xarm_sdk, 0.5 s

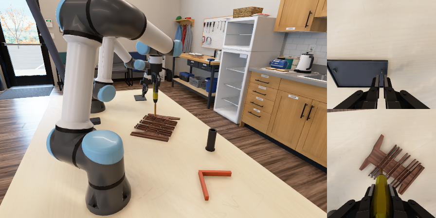R 411 82 226, 0 0 -100, -7 -100 0, 28. L 461 520 49, -27 3 -96, -12 -99 0, 8. Camera 38 -926 521, 36 85 -37, 92 -38 3
right.set_servo_cartesian([410.6, 81.7, 226.5, 179.8, -0.3, -4.0])
right.set_gripper_position(284)
left.set_servo_cartesian([461.0, 519.5, 48.9, 179.9, 15.9, -6.9])
left.set_gripper_position(80)

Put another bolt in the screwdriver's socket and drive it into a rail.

right.set_servo_cartesian([410.6, 81.7, 227.4, 179.8, -0.3, -4.0])
right.set_gripper_position(187)
left.set_servo_cartesian([460.4, 519.3, 47.3, 179.8, 15.8, -6.8])
left.set_gripper_position(90)
